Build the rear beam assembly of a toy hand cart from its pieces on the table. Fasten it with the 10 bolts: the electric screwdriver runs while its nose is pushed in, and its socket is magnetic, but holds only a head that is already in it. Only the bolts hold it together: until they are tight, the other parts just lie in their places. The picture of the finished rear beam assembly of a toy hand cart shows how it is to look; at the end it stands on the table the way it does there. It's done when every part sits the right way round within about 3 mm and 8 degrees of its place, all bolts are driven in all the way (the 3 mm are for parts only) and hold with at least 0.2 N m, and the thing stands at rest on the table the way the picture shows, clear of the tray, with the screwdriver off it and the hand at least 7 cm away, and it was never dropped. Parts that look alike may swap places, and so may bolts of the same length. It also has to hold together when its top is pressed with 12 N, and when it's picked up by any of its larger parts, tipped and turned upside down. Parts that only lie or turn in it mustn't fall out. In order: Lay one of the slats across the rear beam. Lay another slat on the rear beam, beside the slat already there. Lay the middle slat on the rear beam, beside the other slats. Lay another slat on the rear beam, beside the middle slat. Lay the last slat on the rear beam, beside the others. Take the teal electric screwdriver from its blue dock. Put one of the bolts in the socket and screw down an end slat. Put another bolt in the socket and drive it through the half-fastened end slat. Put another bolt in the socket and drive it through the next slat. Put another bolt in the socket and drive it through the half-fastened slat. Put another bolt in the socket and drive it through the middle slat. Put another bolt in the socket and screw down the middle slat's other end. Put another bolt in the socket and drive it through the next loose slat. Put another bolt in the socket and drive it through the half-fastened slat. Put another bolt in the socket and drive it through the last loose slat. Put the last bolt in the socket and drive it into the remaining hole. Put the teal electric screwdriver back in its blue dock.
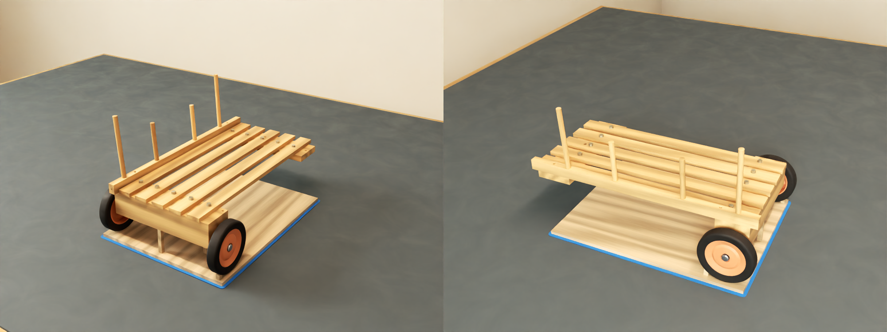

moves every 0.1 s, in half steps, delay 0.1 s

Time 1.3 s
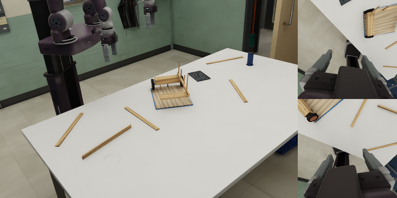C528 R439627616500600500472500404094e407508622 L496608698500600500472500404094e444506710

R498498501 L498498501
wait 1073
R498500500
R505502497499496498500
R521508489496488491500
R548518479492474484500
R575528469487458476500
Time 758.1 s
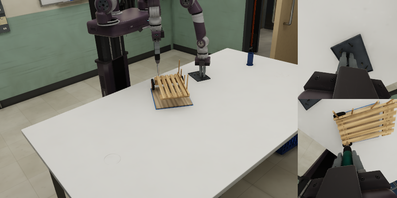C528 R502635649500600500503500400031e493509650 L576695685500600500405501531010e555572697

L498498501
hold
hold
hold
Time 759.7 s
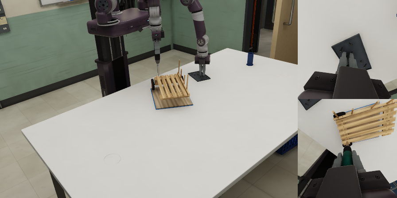C528 R503635649500600500503500400031e493509650 L576692685500600500405500531010e555569696

hold
hold
hold
hold
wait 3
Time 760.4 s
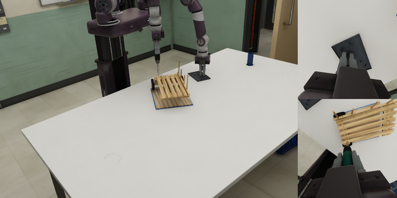C528 R503635649500600500503500400031e493509650 L576692685500600500405500531010e555569696

hold
hold
hold
hold
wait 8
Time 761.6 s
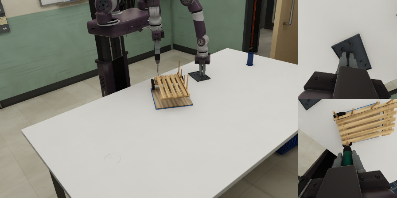C528 R503635649500600500503500400031e493509650 L576692685500600500405500531010e555569696

hold
hold
hold
hold
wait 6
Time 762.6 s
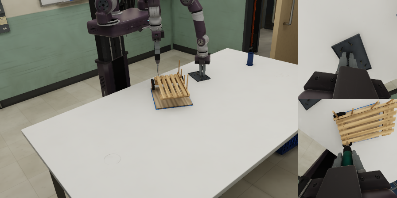C528 R503635649500600500503500400031e493509650 L576692685500600500405500531010e555569696

hold
hold
hold
hold
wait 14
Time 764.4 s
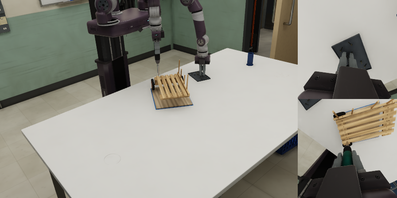C528 R503635649500600500503500400031e493509650 L576692685500600500405500531010e555569696

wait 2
L498500500
L498504501
L498506501
L500506500
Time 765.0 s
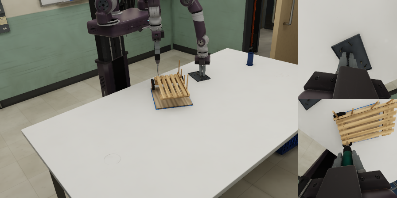C528 R503635649500600500503500400031e493509650 L576693685500600500405500531010e555569697

L498506500
L498508501
L498506500
L498504500
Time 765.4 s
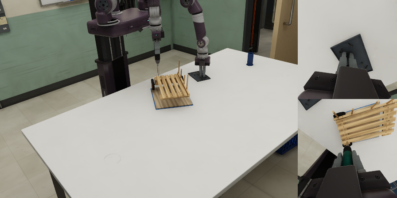C528 R503635649500600500503500400031e493509650 L576695685500600500405500531010e555571697

L498498501
hold
hold
hold
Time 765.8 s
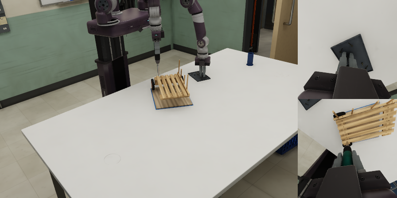C528 R503635649500600500503500400031e493509650 L576695685500600500405500531010e555572697

hold
hold
hold
hold
L498496500
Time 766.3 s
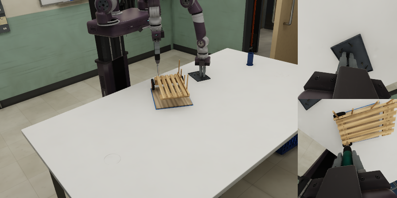C528 R502635649500600500503500400031e493509650 L576695685500600500405500531010e555572697

L498494500
L498490500
L498486501
L498486501
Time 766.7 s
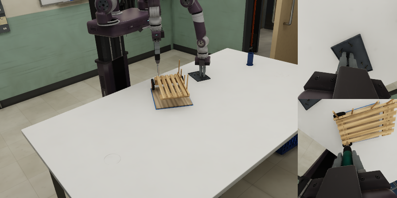C528 R503635649500600500503500400031e493509650 L576694685500600500405500531010e555571697

L498490501
L500492500
hold
hold
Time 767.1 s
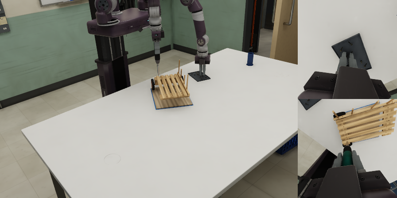C528 R502635649500600500503500400031e493509650 L576692685500600500405500531010e555569697

hold
hold
hold
hold
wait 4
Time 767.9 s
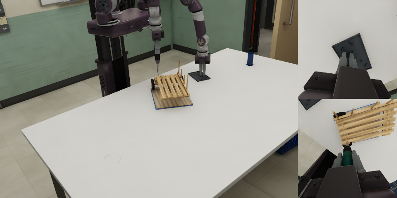C528 R503635649500600500503500400031e493509650 L576692685500600500405500531010e555569697

hold
hold
hold
hold
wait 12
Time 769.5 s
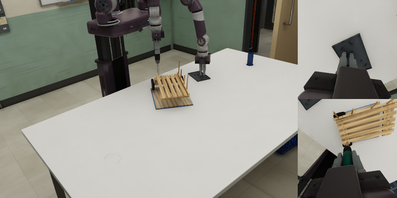C528 R503635649500600500503500400031e493509650 L576692685500600500405500531010e555569697

hold
hold
hold
hold
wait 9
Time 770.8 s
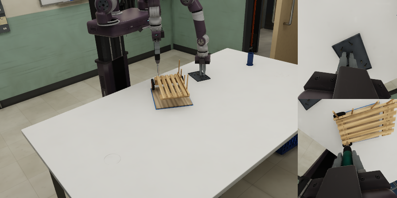C528 R503635649500600500503500400031e493509650 L576692685500600500405500531010e555569697

hold
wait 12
L498502500
L496506499
L496506499
